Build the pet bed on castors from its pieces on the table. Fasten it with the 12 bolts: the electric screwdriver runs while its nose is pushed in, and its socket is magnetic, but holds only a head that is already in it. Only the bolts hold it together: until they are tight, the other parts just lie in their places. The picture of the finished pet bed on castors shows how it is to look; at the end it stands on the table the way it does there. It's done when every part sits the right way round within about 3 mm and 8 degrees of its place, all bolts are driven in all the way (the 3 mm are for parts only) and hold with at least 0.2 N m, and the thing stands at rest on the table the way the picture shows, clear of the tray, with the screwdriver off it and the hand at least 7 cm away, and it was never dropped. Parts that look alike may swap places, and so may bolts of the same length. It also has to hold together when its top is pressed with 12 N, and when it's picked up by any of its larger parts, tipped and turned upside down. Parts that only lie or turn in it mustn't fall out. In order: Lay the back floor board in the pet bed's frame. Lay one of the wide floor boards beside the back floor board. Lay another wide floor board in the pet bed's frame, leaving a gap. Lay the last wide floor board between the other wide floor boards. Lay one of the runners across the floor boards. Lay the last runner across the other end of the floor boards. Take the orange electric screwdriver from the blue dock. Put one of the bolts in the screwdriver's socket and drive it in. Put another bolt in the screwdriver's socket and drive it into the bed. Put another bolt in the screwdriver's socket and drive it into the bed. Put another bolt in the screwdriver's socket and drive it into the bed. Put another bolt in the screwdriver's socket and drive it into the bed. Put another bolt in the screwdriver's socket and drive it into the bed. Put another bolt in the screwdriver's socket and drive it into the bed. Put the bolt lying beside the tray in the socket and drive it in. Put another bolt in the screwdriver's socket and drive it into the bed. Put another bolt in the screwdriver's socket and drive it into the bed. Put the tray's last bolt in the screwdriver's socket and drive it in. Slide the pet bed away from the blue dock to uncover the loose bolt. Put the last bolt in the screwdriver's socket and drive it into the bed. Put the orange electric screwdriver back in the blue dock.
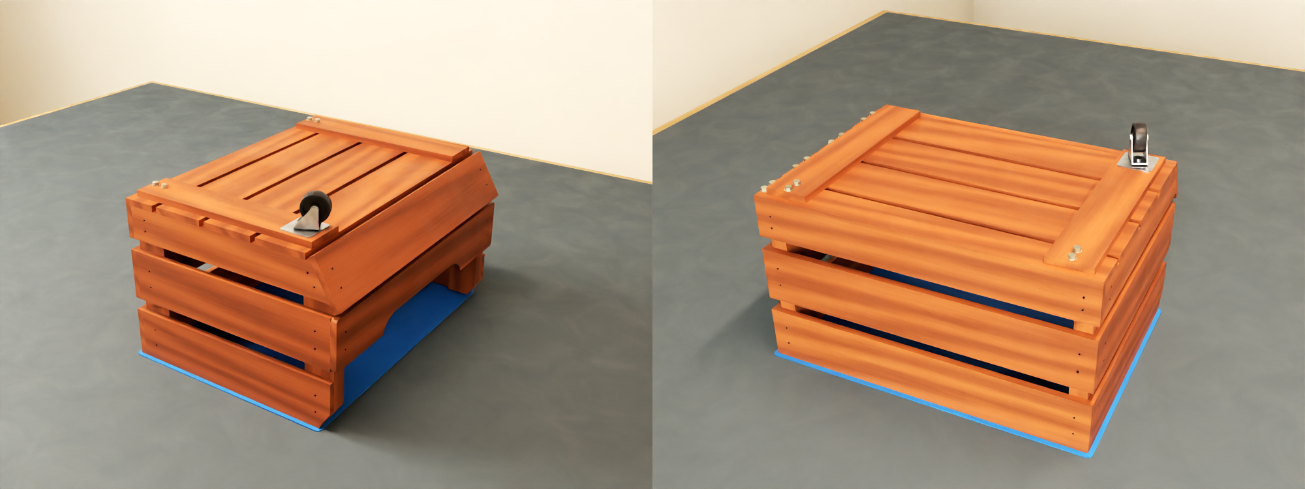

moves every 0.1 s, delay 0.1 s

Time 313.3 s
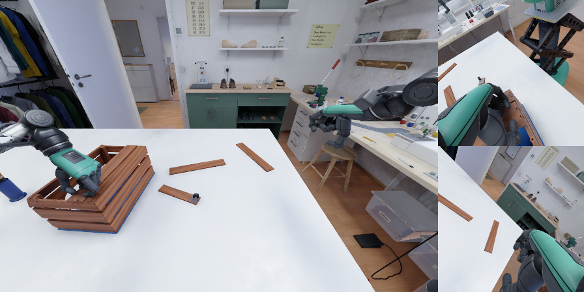C533 R576557342495599516475483595031t516515608i515579609m506544574r490540566l479539560e623546243 L398590316481596479402483511013t517473606i517434608m507457574r490460566l479461559e379553251 E500523

hold
hold
hold
hold
hold
hold
Li499499501
hold
hold
hold
hold
hold
hold
Li499498501
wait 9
L500500499
L499500499
hold
L498501500
Li500499500
hold
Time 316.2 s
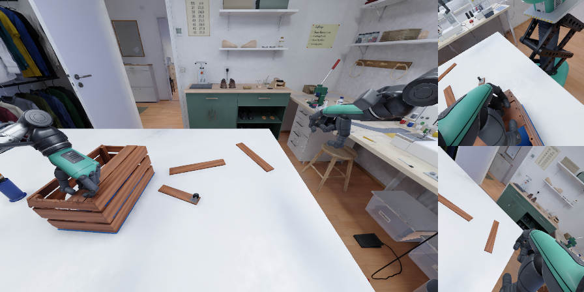C533 R576557342495599516475483595031t516515608i515579609m506544574r490540566l479539560e623546243 L398590316481596479402483511014t517473607i517432608m507457574r490460566l479461559e379553251 E500523

L499501500
Li500501500
L499500500
Le503509502
Li500501501
Li500501500
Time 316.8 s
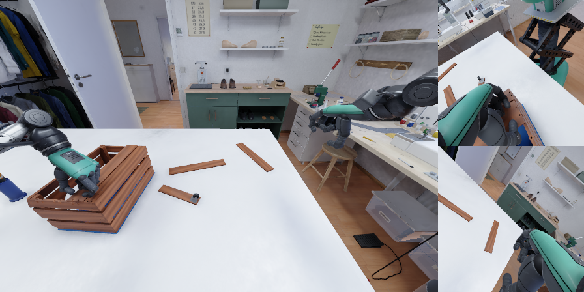C533 R576557342495599516475483595031t516515608i515579609m506544574r490540566l479539560e623546243 L398590316481596479402483511013t517473607i517433608m507457574r490460566l479461559e380555252 E500523

L500500500
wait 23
L499501500
hold
L498500500
hold
hold
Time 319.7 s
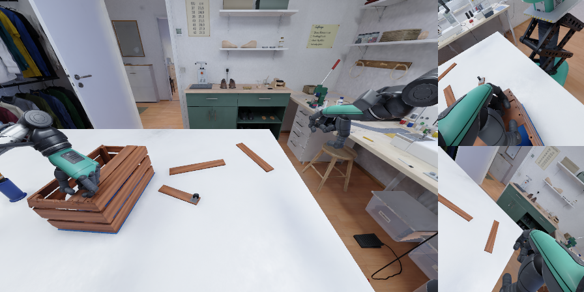C533 R576557342495599516475483595031t516515608i515579609m506544574r490540566l479539560e623546243 L397590316481596479402483511013t517473607i517434608m507457574r490460566l479461559e380555252 E500523

hold
Li500500501
hold
Le502508501
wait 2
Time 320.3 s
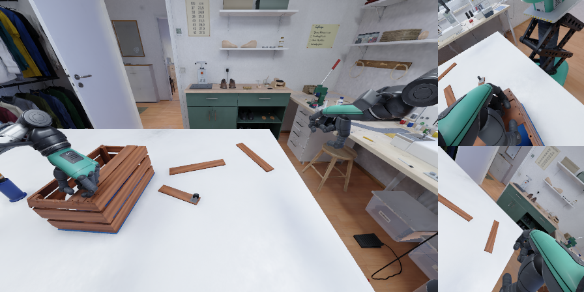C533 R576557342495599516475483595031t516515608i515579609m506544574r490540566l479539560e623546243 L397590316481596479402483511012t517473607i517434608m507457574r490460566l479461559e381557252 E500523

Li500499500
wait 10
Li499500500
hold
hold
hold
hold
hold
Li499499501
hold
hold
hold
hold
hold
hold
hold
hold
hold
L500499500
L500496500e499495500
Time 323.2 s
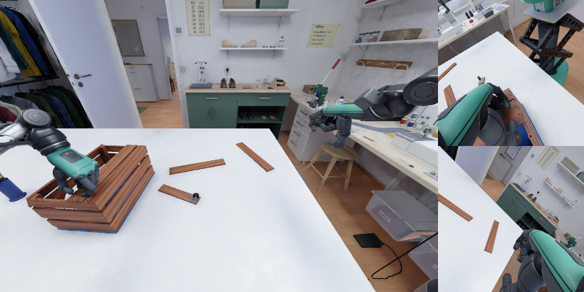C533 R576557342495599516475483595031t516515608i515579609m506544574r490540566l479539560e623546243 L397590316481596479402483511013t517473607i517433608m507457574r490460566l479461559e381557252 E500523

L500491500
L499486501i500501499e498488501
L500483505
L500482511e505487512
